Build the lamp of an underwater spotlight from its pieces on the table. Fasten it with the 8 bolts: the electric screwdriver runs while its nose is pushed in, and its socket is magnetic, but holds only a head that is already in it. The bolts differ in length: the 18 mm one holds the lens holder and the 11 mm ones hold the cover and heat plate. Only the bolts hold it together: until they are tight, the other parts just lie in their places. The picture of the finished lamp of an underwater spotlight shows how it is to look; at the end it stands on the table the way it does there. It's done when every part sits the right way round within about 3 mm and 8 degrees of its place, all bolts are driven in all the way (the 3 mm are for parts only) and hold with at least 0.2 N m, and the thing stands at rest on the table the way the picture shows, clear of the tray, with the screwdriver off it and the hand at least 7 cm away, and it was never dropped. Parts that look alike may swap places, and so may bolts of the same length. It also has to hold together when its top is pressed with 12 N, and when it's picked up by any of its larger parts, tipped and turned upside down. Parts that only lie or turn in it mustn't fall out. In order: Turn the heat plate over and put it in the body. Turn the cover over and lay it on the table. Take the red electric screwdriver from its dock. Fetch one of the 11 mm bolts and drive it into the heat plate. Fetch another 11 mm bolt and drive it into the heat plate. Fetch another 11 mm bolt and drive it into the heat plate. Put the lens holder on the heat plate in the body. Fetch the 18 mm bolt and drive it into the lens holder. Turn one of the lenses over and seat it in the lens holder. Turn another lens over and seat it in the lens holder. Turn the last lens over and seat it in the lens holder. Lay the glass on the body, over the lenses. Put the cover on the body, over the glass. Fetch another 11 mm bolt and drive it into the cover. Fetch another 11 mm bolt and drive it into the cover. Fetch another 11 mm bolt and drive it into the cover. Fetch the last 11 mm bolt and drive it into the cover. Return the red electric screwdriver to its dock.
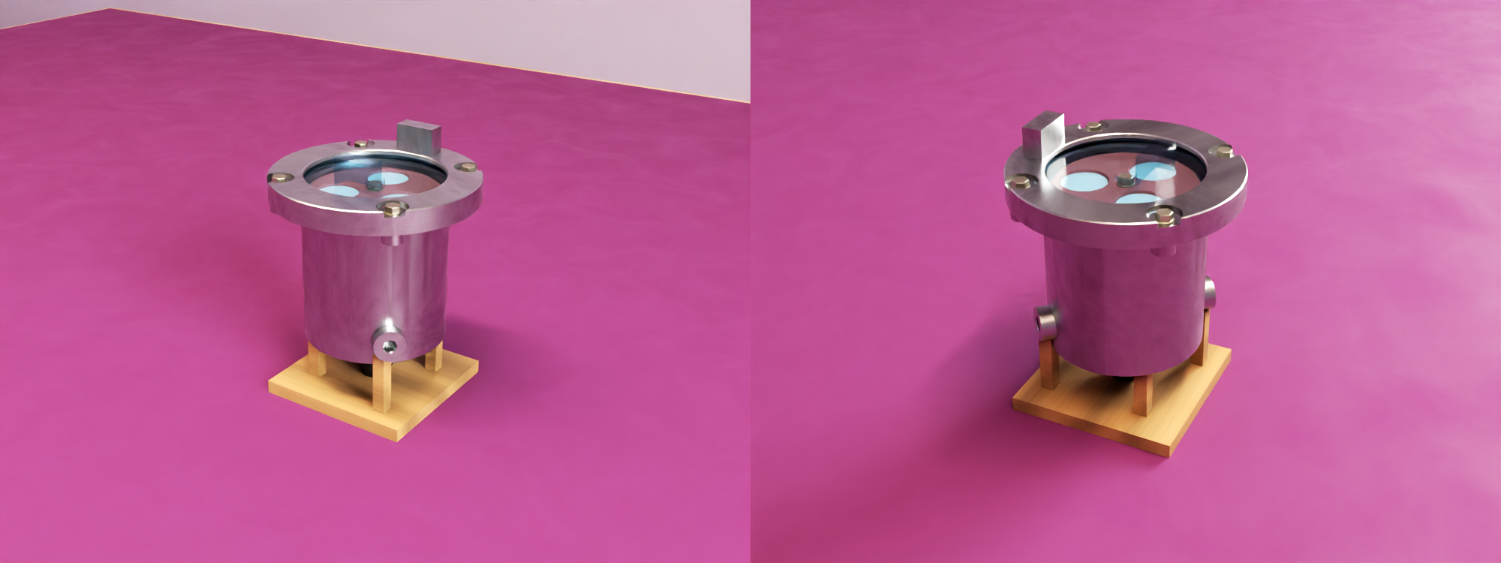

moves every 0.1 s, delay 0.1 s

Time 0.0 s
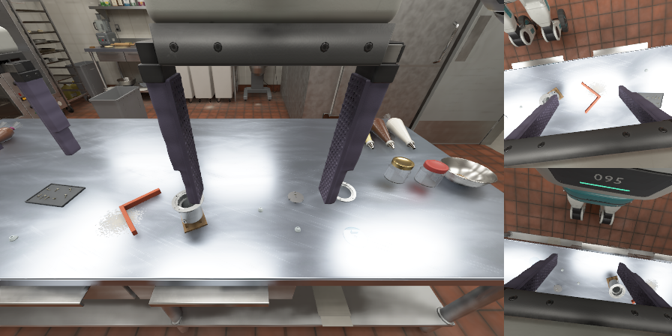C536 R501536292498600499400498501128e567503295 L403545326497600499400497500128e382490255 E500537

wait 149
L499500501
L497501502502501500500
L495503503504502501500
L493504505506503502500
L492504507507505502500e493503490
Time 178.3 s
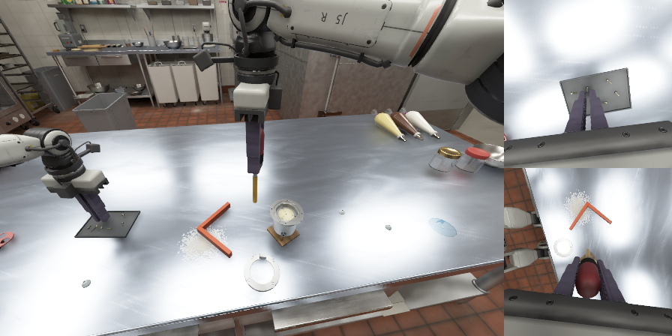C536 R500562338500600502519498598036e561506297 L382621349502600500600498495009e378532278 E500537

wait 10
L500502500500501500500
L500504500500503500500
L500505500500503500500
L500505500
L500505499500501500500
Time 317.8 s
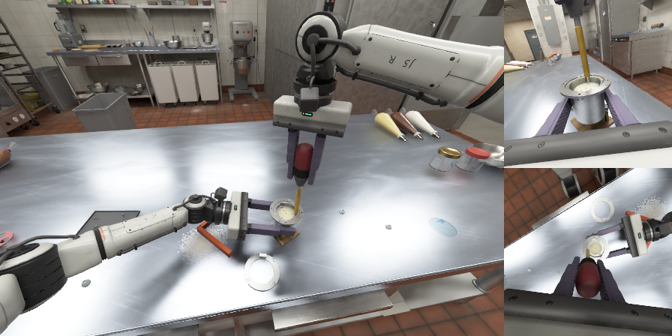C536 R527570339502600498412502548036e584518297 L527610340599516497497500400066e409578288 E500537

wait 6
R500501500
R500502501
R500502501
hold
hold
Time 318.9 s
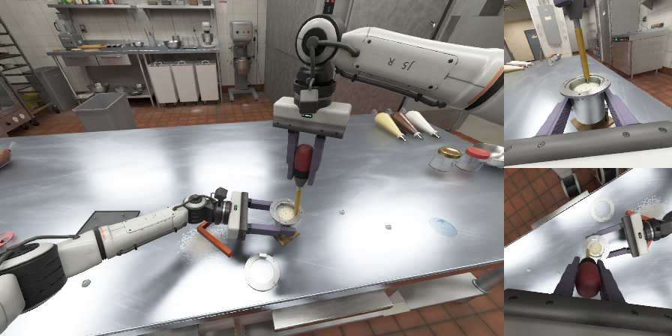C536 R527571339502600498412502548036e584518297 L527610340599516497497500400066e409578288 E500537

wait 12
R499501500
R497501500
hold
R498500500500500500500
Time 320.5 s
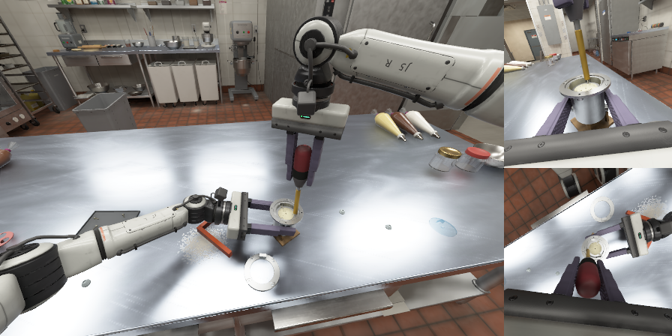C536 R527572339502600498412503548036e583518297 L527610340599516497497500400066e409578288 E500537

R500499500
R501499500
hold
hold
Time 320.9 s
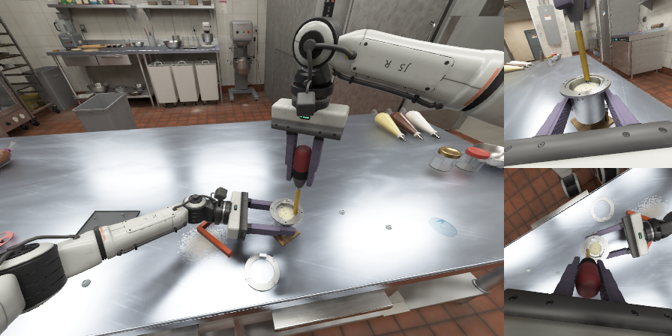C536 R527572339502600499412503548036e583518297 L527610340599516497497500400066e409578288 E500537

R500499500
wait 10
R500500500
R500502500
R500504500
R500506500
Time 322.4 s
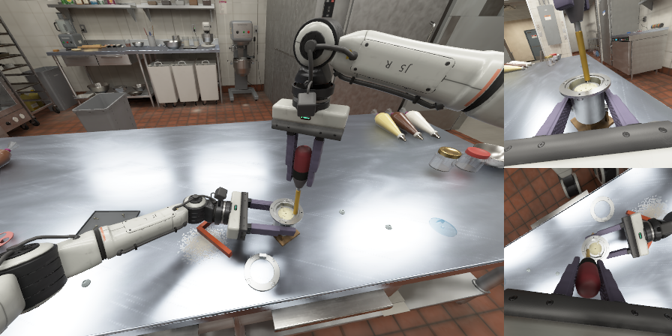C536 R527572339502600499412503548036e584519297 L527610340599516497497500400066e409578288 E500537

R500506500
R500507500 L500500501
hold
hold
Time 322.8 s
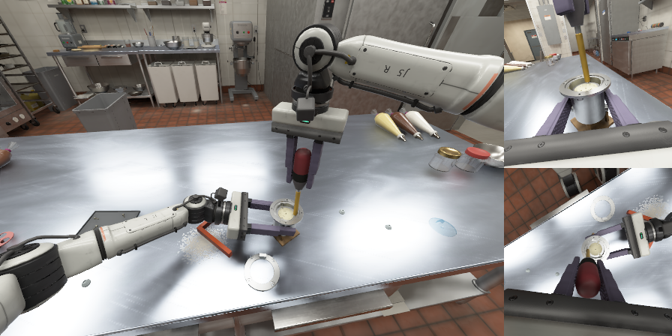C536 R527574339502600499412503548036e584520298 L527610340599517497497500400066e409578289 E500537

hold
R500506500
hold
hold
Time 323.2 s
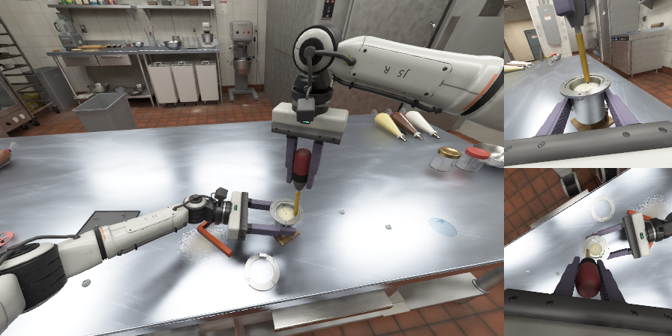C536 R527574339503600499412503548036e584520298 L527610340599517497497500400066e409578289 E500537

hold
R500506501
hold
R500506500
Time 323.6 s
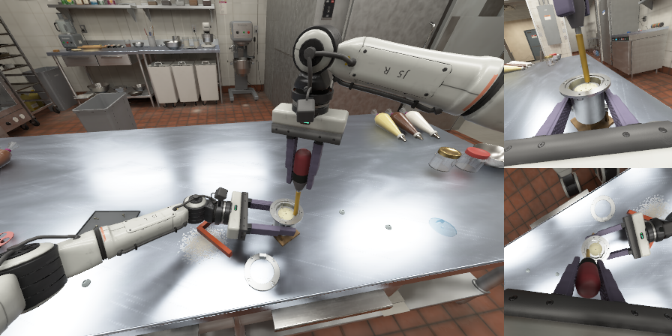C536 R527574339502600499412503548036e584520298 L527610340599517497497500400066e409578289 E500537

R500506500
hold
hold
R500506500
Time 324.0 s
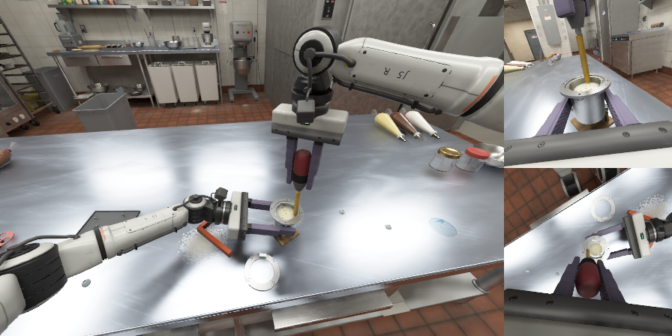C536 R527574339503600499412503548036e584520298 L527610340599517497497500400066e409578289 E500537

hold
R500507500
hold
hold
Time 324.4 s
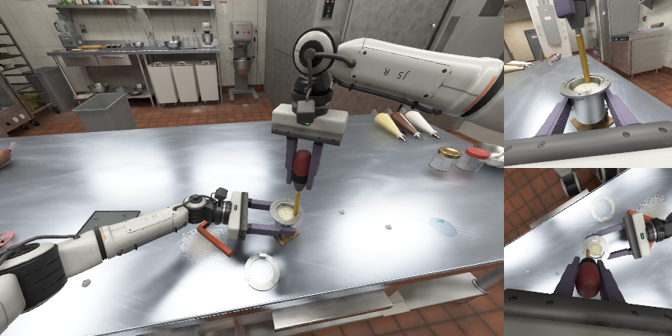C536 R527575339503600499412503548036e584520298 L527610340599517497497500400066e409578289 E500537

hold
hold
hold
hold
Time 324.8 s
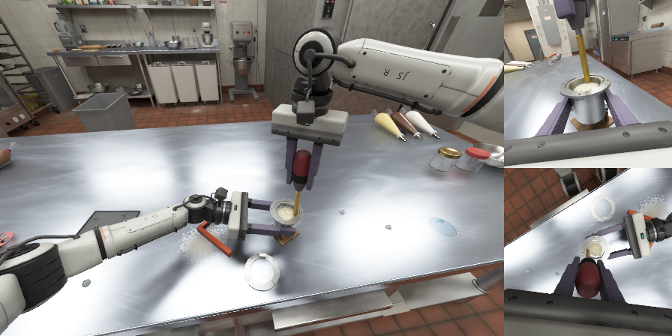C536 R527575339503600499412503548036e584520298 L527610340599517497497500400066e409578289 E500537

hold
hold
hold
hold
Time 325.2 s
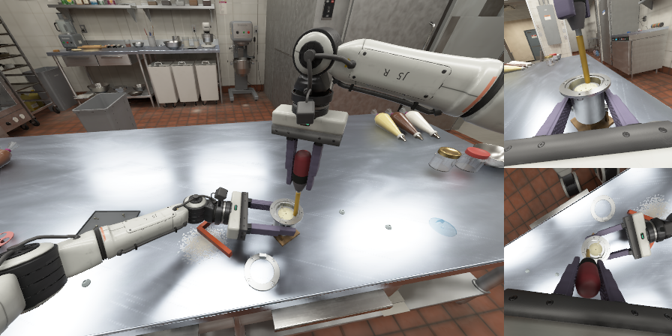C536 R527575339503600499412503548036e584520298 L527610340599517497497500400066e409578289 E500537

R500506501
hold
R500506500
hold
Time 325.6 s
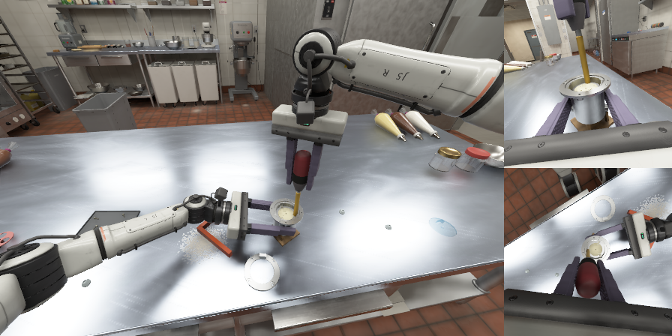C536 R527575339502600499412503548036e584520298 L527610340599517497497500400066e409578289 E500537

hold
hold
R500506500
hold
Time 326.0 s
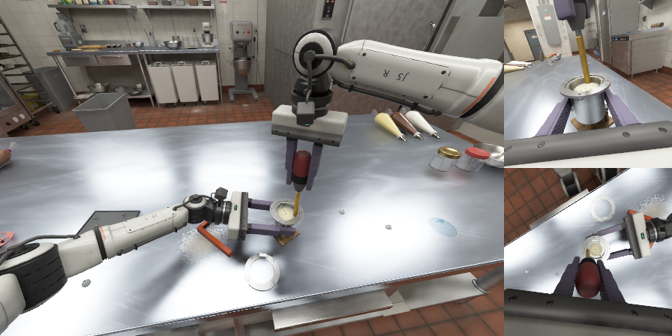C536 R527575339502600499412503548036e584520298 L527610340599517497497500400066e409578289 E500537

hold
hold
R500507501
hold
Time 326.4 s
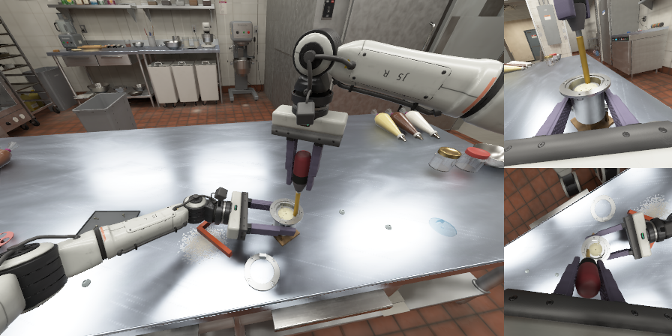C536 R527575339502600499412503548036e584520298 L527610340599517497497500400066e409578289 E500537

R500506500
hold
hold
hold
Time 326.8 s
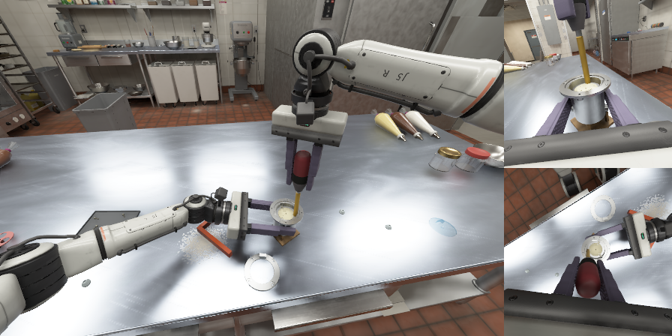C536 R527575339503600499412503548036e584520298 L527610340599517497497500400066e409578289 E500537

R500507500
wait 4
R500506501
hold
R500507500
hold
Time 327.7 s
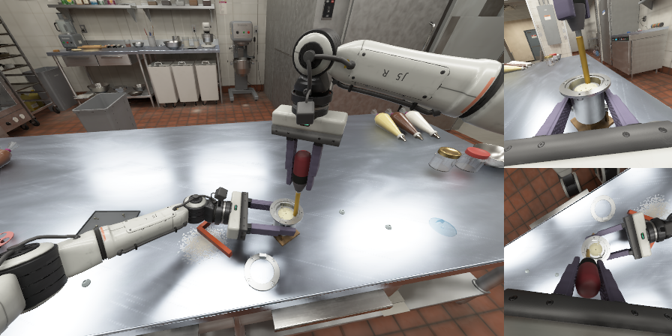C536 R527575339503600499412503548036e584520298 L527610340599517497497500400066e409578289 E500537

hold
R500506501
hold
R500507500
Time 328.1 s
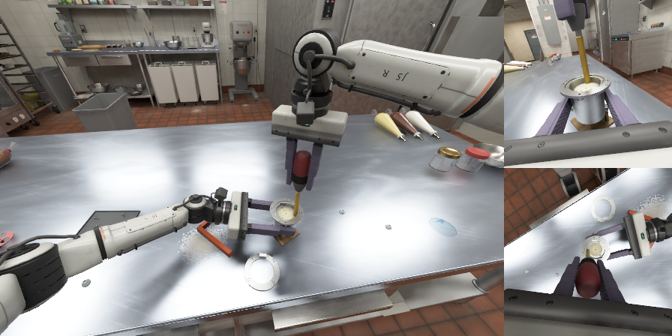C536 R527575339503600499412503548036e584520298 L527610340599517497497500400066e409578289 E500537

hold
hold
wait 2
Re498539508
hold
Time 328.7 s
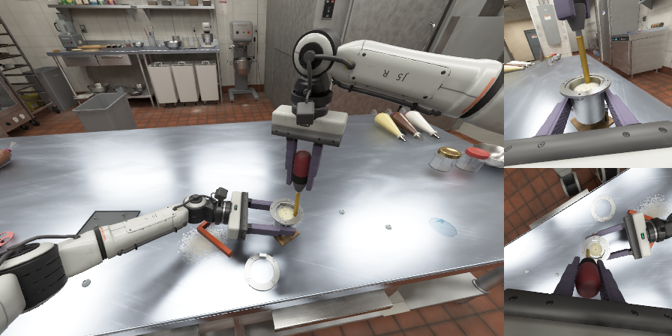C536 R527575339503600499412503548036e584520298 L527610340599517497497500400066e409578289 E500537

R501507501
hold
hold
hold
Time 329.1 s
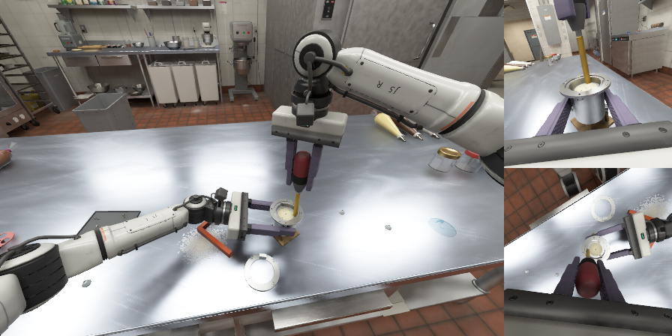C536 R527575339502600499412503548036e583529300 L527610340599517497497500400066e409578289 E500537

hold
hold
hold
R500506500 L500501501
R500502500500497500500 L500503501
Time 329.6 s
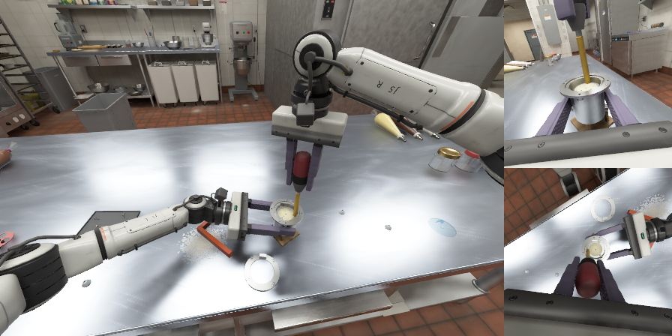C536 R527575339502600499412503548036e583529300 L527610340599517497497500400066e409578289 E500537

R500499500499495500500e501494499 L500506501
R500498500 L500508500
R500498500e501491498 L500510500
R500496500499499501500 L500511500
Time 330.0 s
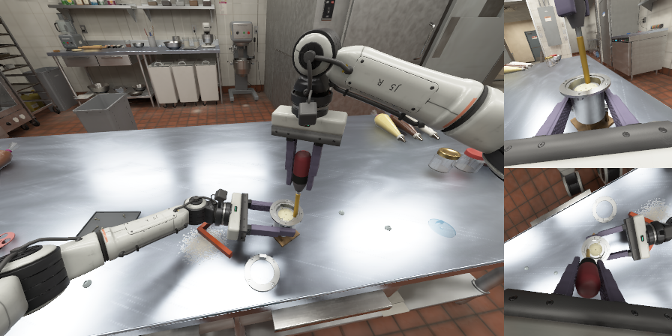C536 R527575339503600499410503544036e583528300 L527611340599515497496500400066e410579288 E500537

R500493500e500490498
R500492500
R500495501e499490498
R501498501
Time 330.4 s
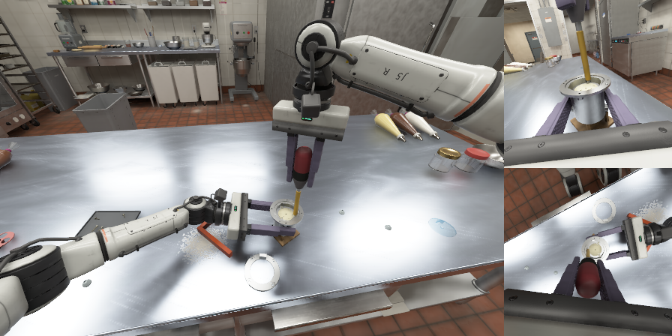C536 R527572339502600498410502543036e584524299 L527610340599515496496500400066e410579288 E500537

hold
R501499501500500499500
hold
hold
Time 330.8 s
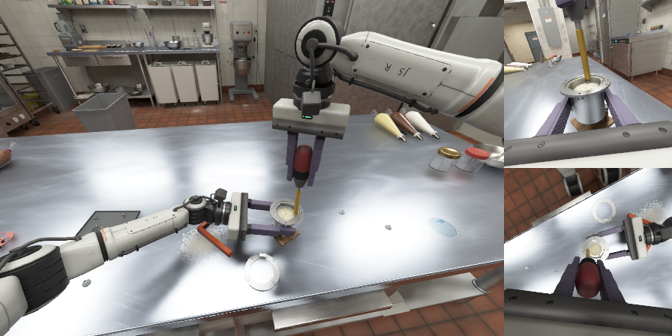C536 R527572339502600498410503543036e584522298 L527610340599515496496500400066e410579288 E500537

hold
hold
hold
hold
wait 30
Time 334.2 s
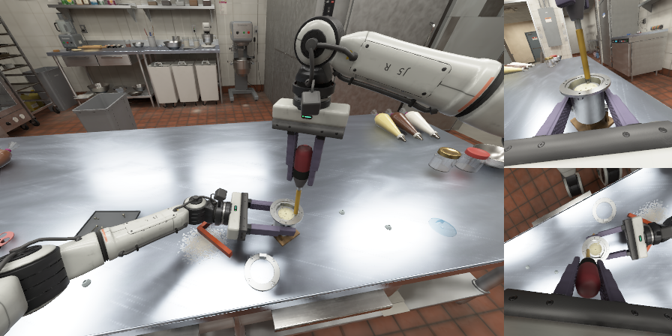C536 R527572339502600498410503543036e584522298 L527610340599515497496500400066e410579288 E500537

hold
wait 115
E510503
E535509
E567517
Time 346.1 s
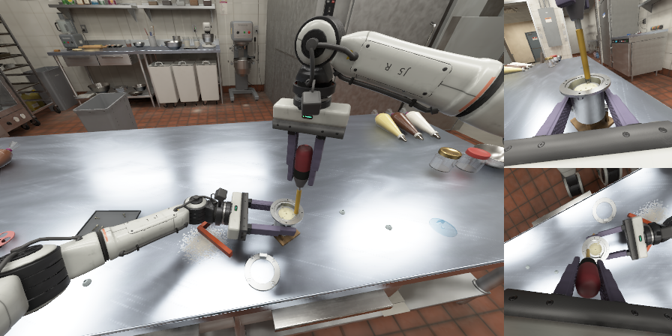C536 R528572339502600498410503544036e584522298 L528610340599515496496500400066e410579289 E501538

E591523
E597525
E582521
E551513
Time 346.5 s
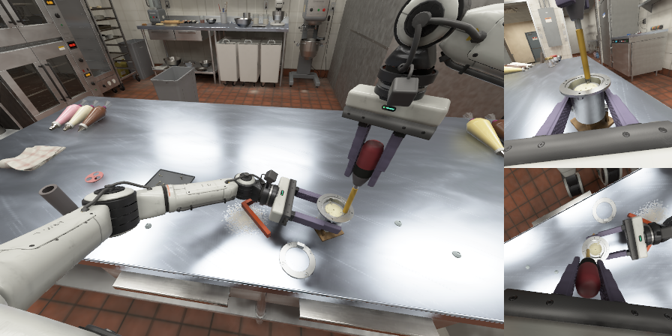C541 R561570323502600498430503571036e601520266 L562609325592515463463500407066e434578316 E520542

hold
hold
hold
hold
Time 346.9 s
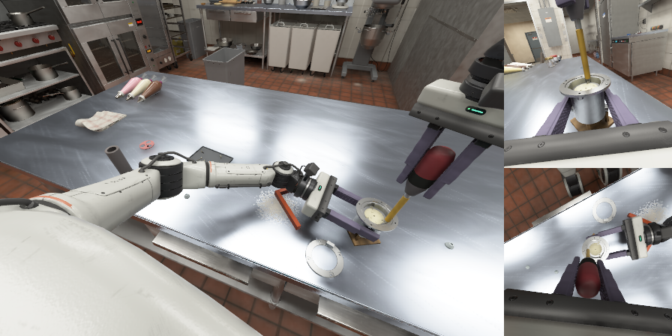C544 R576569311501600497443503582036e605519248 L577608313584515448447500415066e449577326 E530545

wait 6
R501498500 L500509500500500502520
R500492500e498490498 L500504500
R502484498e498480494 L499500500
R507476491e502474486
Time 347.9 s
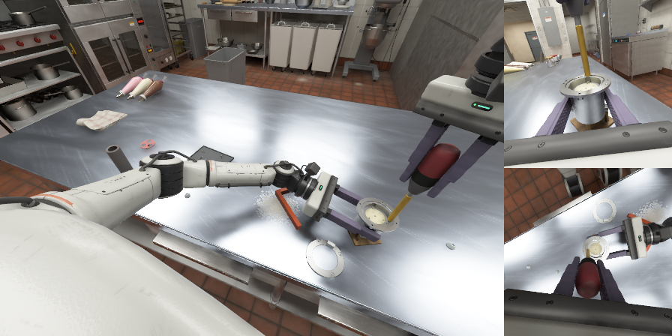C544 R576567311501600497443503582036e604518247 L576608312584515448447500415066e449576326 E530545

R514473482501500500500e507472476 L498499501
R520477473501500501500e514479467 L494499502500500501500
R524483466 L488498506
R528489463500500501500 L481497510
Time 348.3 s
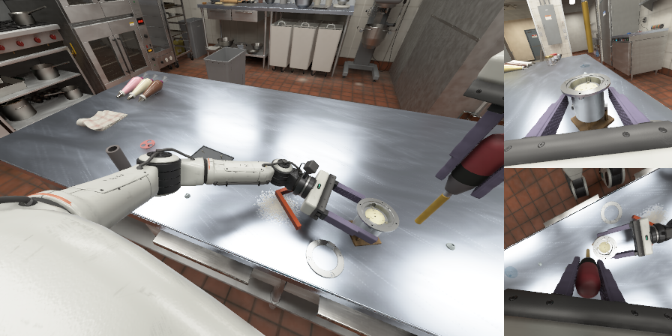C544 R583557301501600499444501583036e608507238 L575607313584516448447499415086e448576327 E530545

R529493462 L475496513
R529497460500500501500 L473495514
R528499460 L475495515501500500479
R529501461e512509457 L479496512502500501500
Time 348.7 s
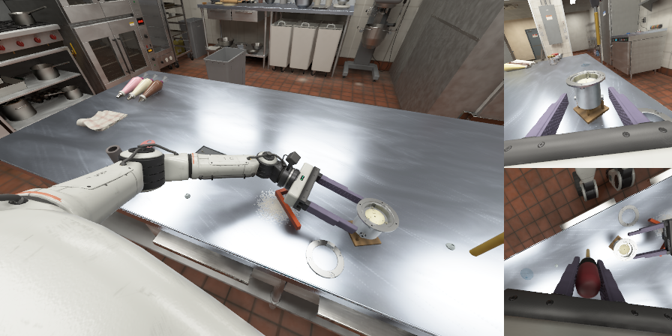C544 R596555284499600500443500582036e617510220 L564605320584517448448499415086e439573328 E530545

R528503463500500500500 L479496512504500503500
R525504465 L471494514507501506500
R521505469500500500500 L463492518510501508500e471467507
R516505477 L457493522511501509500
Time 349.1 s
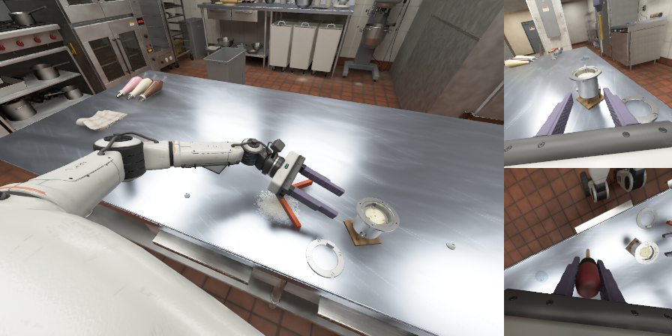C544 R607556268499600501443499582036e621515201 L552602326582527450448503415065e429567330 E530545

R511504485 L454494524511502509500
R505502493 L454496524511502509500
L455496523511502509500
L454497523511502510500
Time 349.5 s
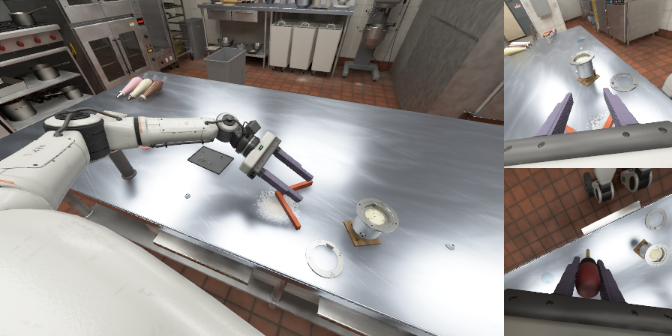C544 R611559262499600501443499582036e622518193 L532600337577546455445511417065e415554330 E530545

L453497524511502510500
L453497523511503510500e480480493
L454498523511503510500
L455499523511503510500
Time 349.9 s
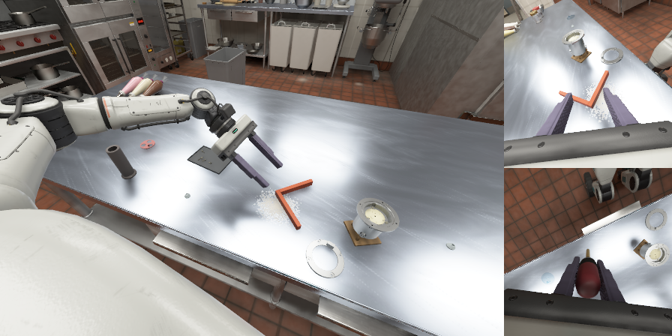C544 R611558262499600500443499582036e622518194 L511598347567564463441516421065e405545327 E530545

L455499523511503510500
L455500525510503510500
L455501525510503510500
L454502525510503511500
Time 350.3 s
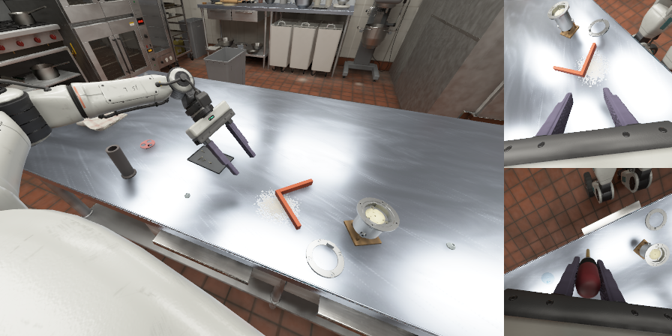C544 R611558262499600501443499582036e622518194 L491598358555578472435520426065e398540324 E530545

L453503525510504511500e492491494
L452502525510504511500
L451502525510503511500
R500499500500500501500 L451503525510503511500
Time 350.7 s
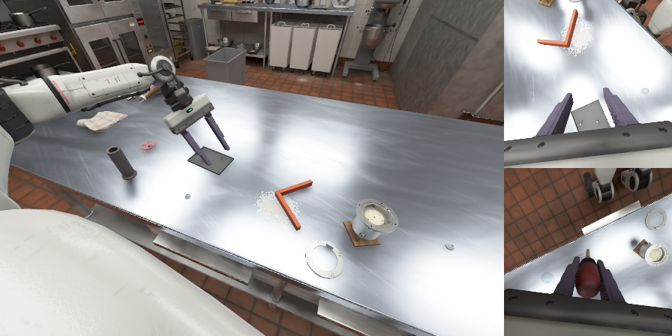C544 R611559262499600501443499582036e622518193 L470600369540590483428519433065e394538321 E530545

L452504525509504511500
L453505525509504511500
L453505525509504511500
L453505524509503510500
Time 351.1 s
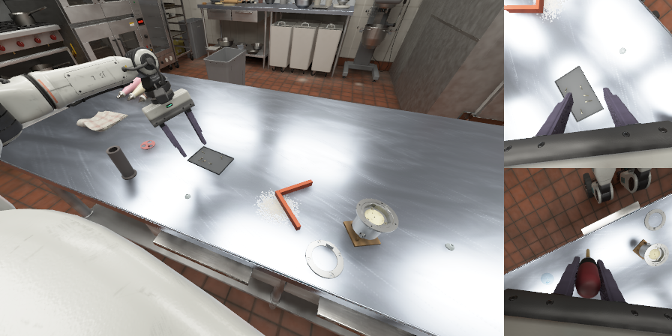C544 R611559262498600501443498582036e622518193 L448602380525597494422516440065e392537319 E530545

L454505523508503510500
L453506523508503511500
L452507524508503511500
L452507524507503510500
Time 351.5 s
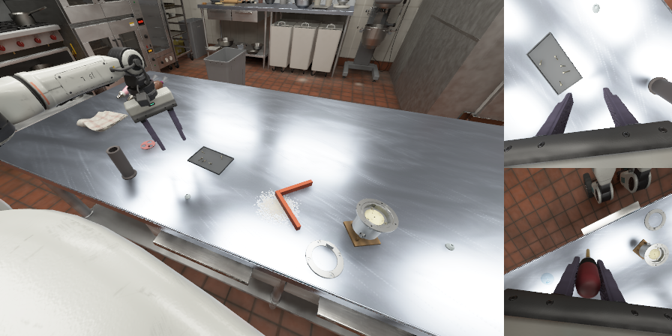C544 R611559262498600501443498582036e622518193 L428604391509599505417511446065e390537317 E530545

L452508524506503510500
L454509524506503509500
L457510524507503509500e503499502
Re500501500 L460511521506503509500
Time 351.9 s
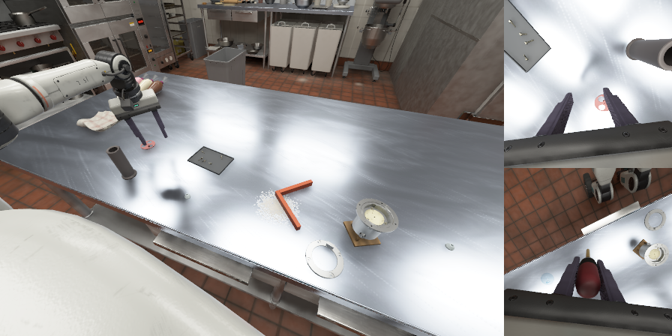C544 R611559262498600501443498582036e622519193 L406608402496599514413504451065e390538317 E530545

L466512518505502507500e504502504
L475513515504501505500
L483512511503501504500
L492514504
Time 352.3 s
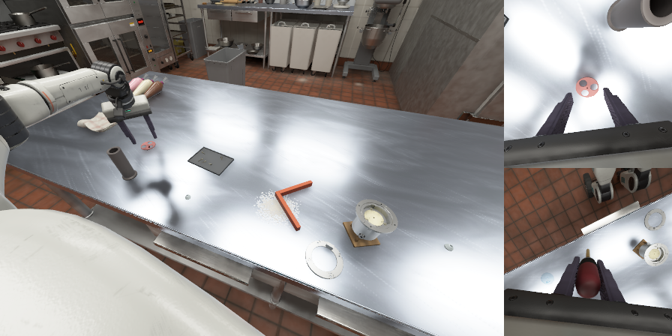C544 R611560262498600501443498582036e622519193 L393614409487597521412498453065e392539319 E530545

L499511502
L500506500
hold
hold
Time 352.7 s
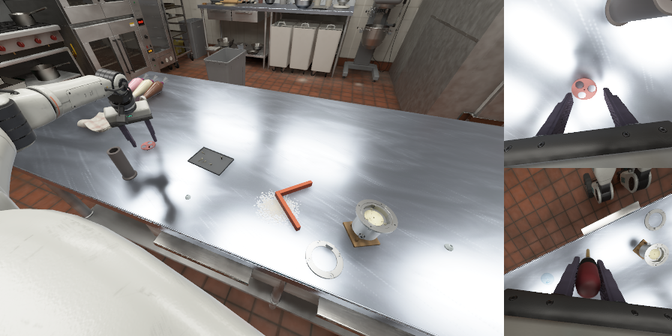C544 R611560262498600501443498582036e622519193 L392618410486597521411497454065e394541320 E530545

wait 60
L501501500
L503503501500499500500
L504504501
L502505500500499500500
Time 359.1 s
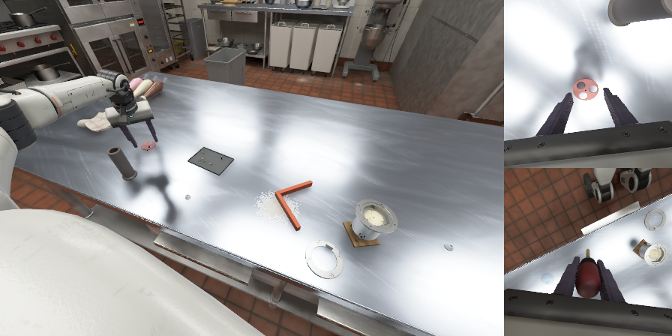C544 R611560262498600501443498582036e622519193 L393619410486597521412498453065e394541320 E530545

L501505500
L500505500
L500504500
hold
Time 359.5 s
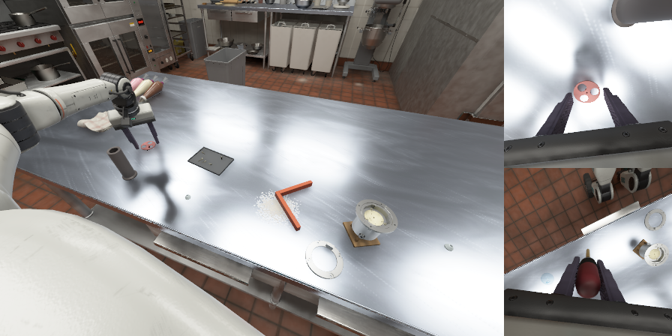C544 R611560262498600501443498582036e622519193 L393621410486597521412497452065e395542321 E530545

hold
L500500501500500500497
L500500501500500500496
L500500500500500500508
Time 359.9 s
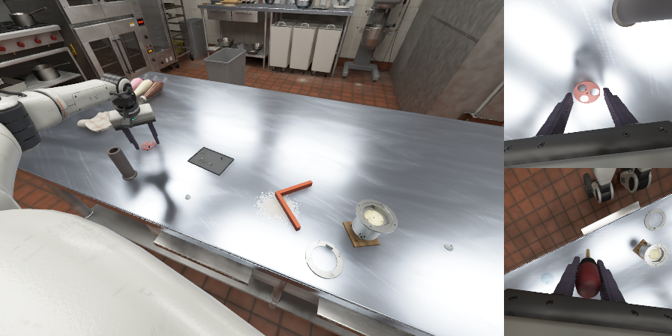C544 R611560262498600501443498582036e622519193 L393621410486597521412497452065e395542321 E530545

hold
L499500500500500500497
hold
hold
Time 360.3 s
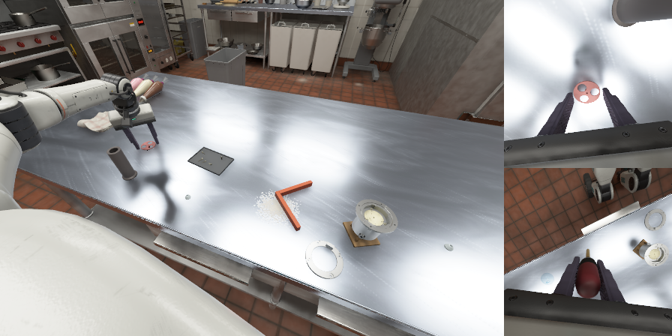C544 R611560262498600501443498582036e622519193 L393621410486597521412497452063e395542321 E530545

hold
L500500500500500500497
hold
L500500500500500500497
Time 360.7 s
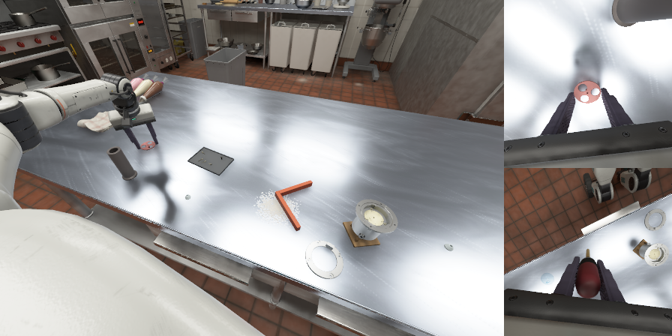C544 R611560262498600501443498582036e622519193 L393621410486597521412497452055e395542321 E530545

hold
hold
L500500500500500500496
L500500500500500500508
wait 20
L500495499
L500488499
L508481496500496498500
L519478490499490497500
